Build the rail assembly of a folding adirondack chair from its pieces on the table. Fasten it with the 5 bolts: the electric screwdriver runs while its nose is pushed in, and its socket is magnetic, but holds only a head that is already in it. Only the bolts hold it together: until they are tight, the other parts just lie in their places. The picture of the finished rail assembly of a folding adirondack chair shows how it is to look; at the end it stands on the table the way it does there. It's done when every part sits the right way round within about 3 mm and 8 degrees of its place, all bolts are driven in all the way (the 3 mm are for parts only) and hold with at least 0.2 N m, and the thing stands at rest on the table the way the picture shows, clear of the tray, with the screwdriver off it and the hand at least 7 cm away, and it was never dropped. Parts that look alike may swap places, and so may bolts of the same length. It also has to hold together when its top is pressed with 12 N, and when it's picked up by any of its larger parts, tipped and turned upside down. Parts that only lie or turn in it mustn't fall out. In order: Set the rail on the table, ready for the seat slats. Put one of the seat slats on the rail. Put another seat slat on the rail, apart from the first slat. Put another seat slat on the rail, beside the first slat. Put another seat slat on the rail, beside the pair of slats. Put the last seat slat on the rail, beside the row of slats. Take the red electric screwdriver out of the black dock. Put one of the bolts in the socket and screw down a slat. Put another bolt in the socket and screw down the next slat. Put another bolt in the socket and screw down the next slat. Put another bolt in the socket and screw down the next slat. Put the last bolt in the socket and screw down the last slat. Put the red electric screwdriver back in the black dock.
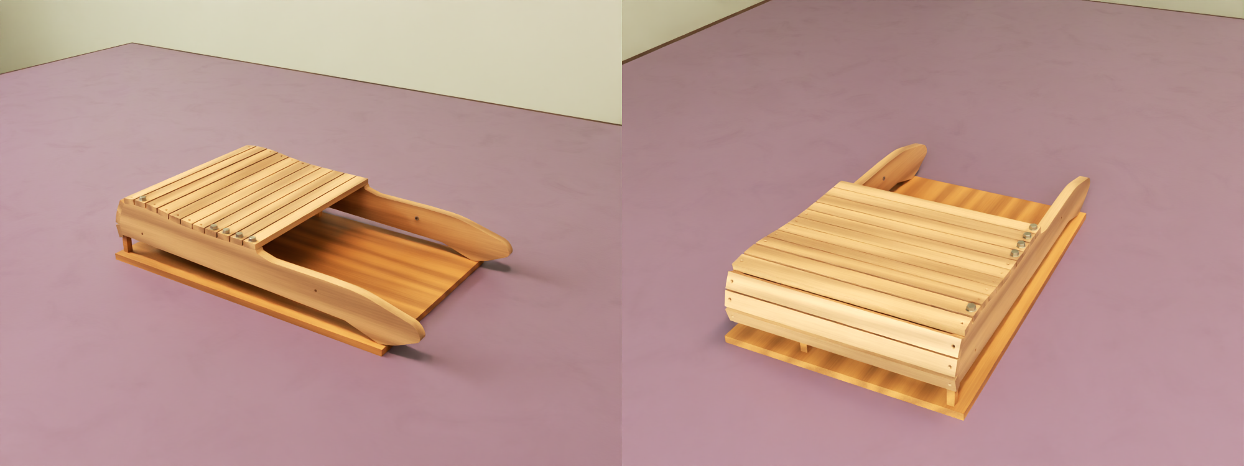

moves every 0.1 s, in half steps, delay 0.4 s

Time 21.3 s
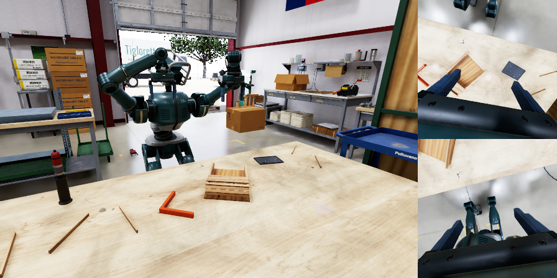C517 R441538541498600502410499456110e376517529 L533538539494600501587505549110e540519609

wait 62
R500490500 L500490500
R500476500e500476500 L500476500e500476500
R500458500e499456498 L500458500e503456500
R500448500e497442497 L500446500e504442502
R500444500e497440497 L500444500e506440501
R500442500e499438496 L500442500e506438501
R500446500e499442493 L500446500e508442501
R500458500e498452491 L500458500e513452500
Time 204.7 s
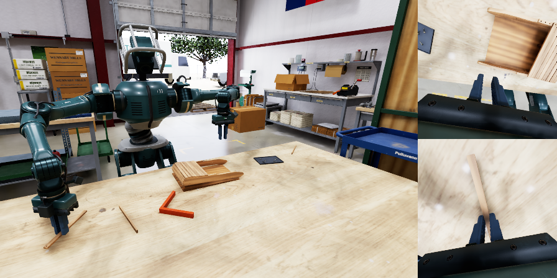C517 R387624393501600496599499485011e343541446 L519586529505600499409504458018e539535600

R501452498
R502464501
R502474501
R500486500
hold
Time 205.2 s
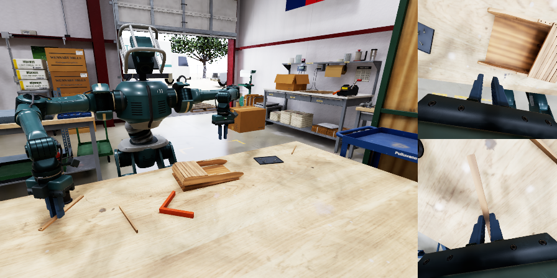C517 R387608392501600496599499485011e339535447 L519586529505600499409504458018e539535600

hold
R500500500
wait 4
B500504500
B500509500
B500514500
B500519500
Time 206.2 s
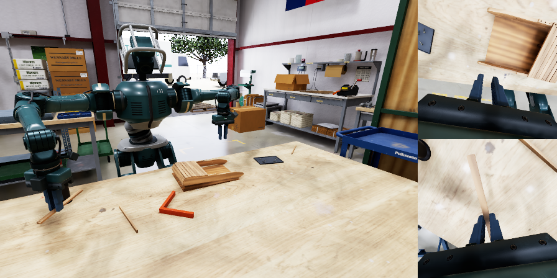C517 R387603392500600497599499485011e339533447 L519586529505600499409504458018e539535600

B500523500
B500527500
B500531500
B500534500
B500536500
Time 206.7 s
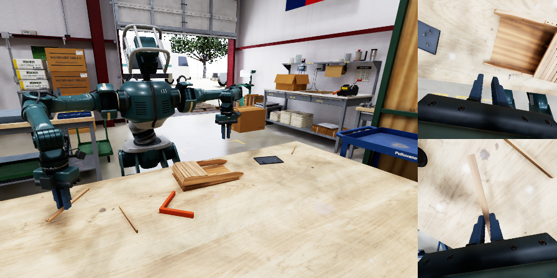C517 R392603395501600497599499485011e343533450 L524586532505600499409504458018e543535603

B500537500
B500538499
B500538499
B500538500
B500537500
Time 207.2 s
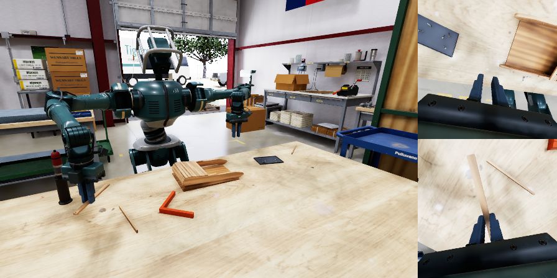C517 R408603404501600497599499485011e358533458 L540586541505600499409504458018e558535610

B500535500
B500532500
B500528500
B500524500
B500520500
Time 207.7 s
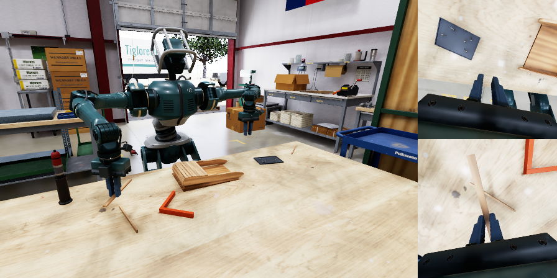C517 R425603413500600497599499485011e375533467 L557586550505600499409504458018e575535620

B500516500
B500511500
hold
hold
hold
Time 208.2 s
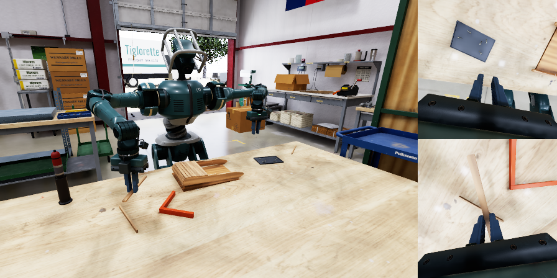C517 R436603419500600497599499485011e388533474 L569586556505600499409504458018e588535627

hold
hold
hold
hold
hold
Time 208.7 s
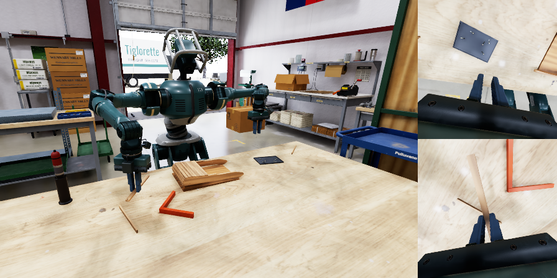C517 R438603420501600497599499485011e390533475 L570586557505600499409504458018e590535628

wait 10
R503498504
R507496508499498502500
R515492519498496504500
R526490532497492505500
R539490546499490506500
R549490556498488508500
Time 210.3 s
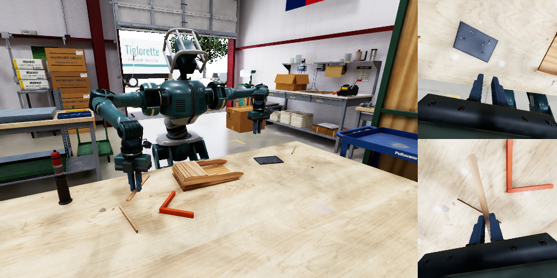C517 R438603421500600497599499485011e390533475 L570586557505600499409504458018e590535628

R558492565497486510500
R561494572496484512500
R564494575498484512500
R563494577498484512500e546480491
R563496577498482512500
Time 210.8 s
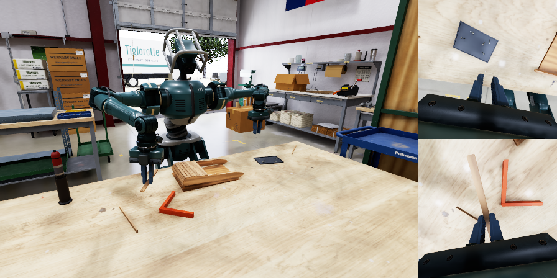C517 R447601432495600494600504494011e390530476 L570586557505600499409504458018e590535628

R563500577498482512500
R563500577498484512500
R561500576501484512500
R562500574501484512500
R562502574500484513500e585488503
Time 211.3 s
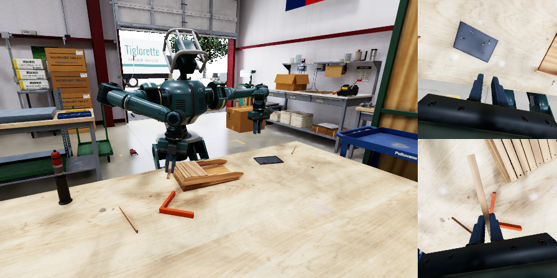C517 R464600452485598489598516509011e400526473 L570586557505600499409504458018e590535628

R563504577500484513500
R563506577501484512500
R560514574501486512500
R553522565501486512500
R546528554500488509500
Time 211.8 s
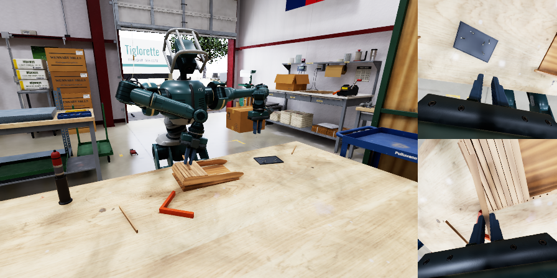C517 R479600471476596485594527522011e420523472 L570586557505600499409504458018e590535628

R534532541501492507500
R522534526500496504500
R513534514501496503500
R506528506
R501520503
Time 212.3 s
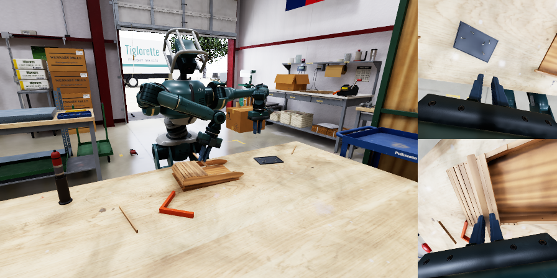C517 R493605489468593482587536533011e443526477 L570586557505600499409504458018e590535628

R500510500
hold
hold
hold
hold
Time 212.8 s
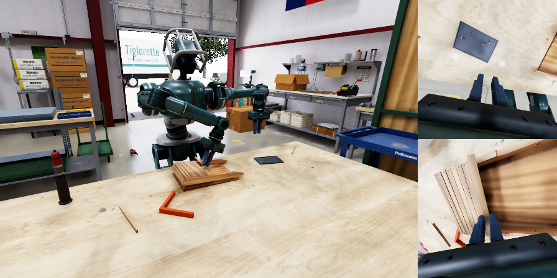C517 R496612491467592481585538535011e449531478 L570586557505600499409504458018e590535628

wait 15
R500506500
R500514500501502498500
R500516500
hold
hold
hold
hold
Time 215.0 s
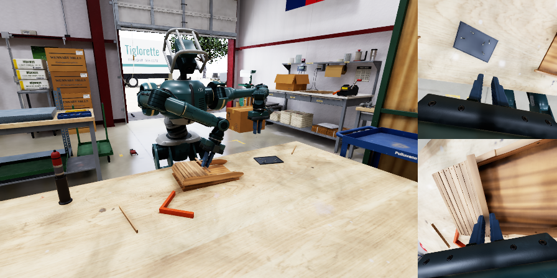C517 R496613491467593482586537535011e449532478 L570586557505600499409504458018e590535628

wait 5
R499502502
R501504503
R500506500
R500506500
R500506500
R500506500
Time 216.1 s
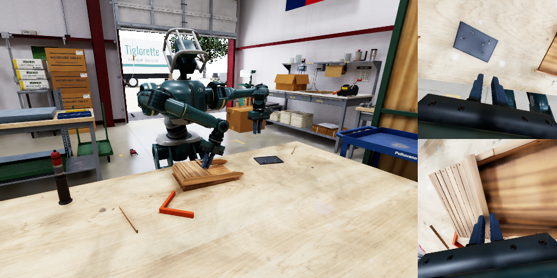C517 R496615491467593482586537535011e449532478 L570586557505600499409504458018e590535628

hold
R500500500
hold
hold
hold
hold
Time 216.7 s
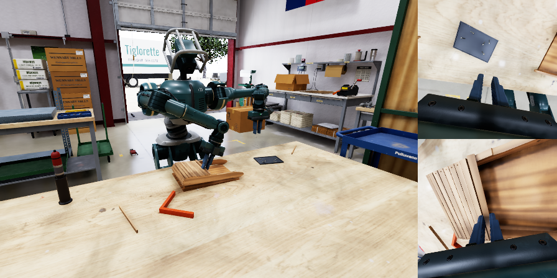C517 R496616492467593482586537535011e449533478 L570586557505600499409504458018e590535628

hold
hold
R500500500500500500507
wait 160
R500498500
R500490500
R497482496
R492472489501498498500
R486466479502498496516
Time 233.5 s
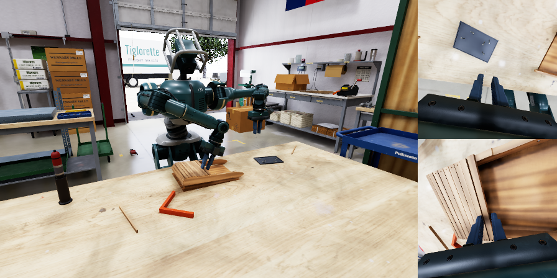C517 R496616492467593482586537535018e449533478 L570586557505600499409504458018e590535628

R478464465503496495500
R466466450504496493500
R454472434507494492500
R443478424507492490500
R440486418508492489500
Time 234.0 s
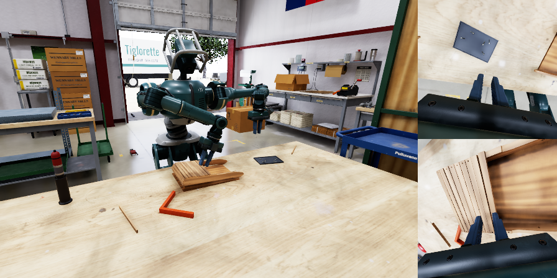C517 R494609488469593482586535536027e446530477 L570586557505600499409504458018e590535628

R439492415508492489500
R440496413507492490500
R438498412506490489500
R437502414507490488500
R437504414507490488500
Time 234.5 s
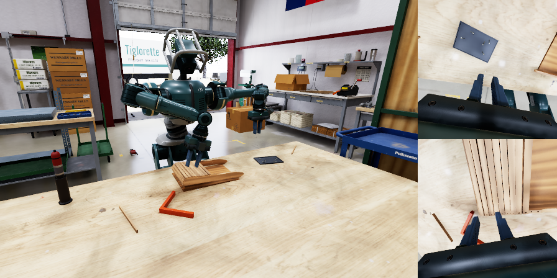C517 R480603470479597487586525544034e425526472 L570586557505600499409504458018e590535628

R438506412507492488500e446510507
R440508413507492488500
R441512416507490488500
R443520421504490488500
R451532430503492490500
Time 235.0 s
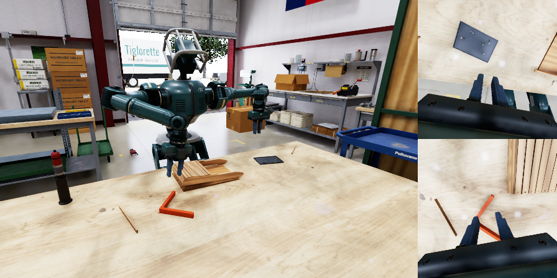C517 R466603449489599491585514551034e404529472 L570586557505600499409504458018e590535628

R460542444502494492500
R473548458503496495500
R483548473502498496500
R493544487
R498536495
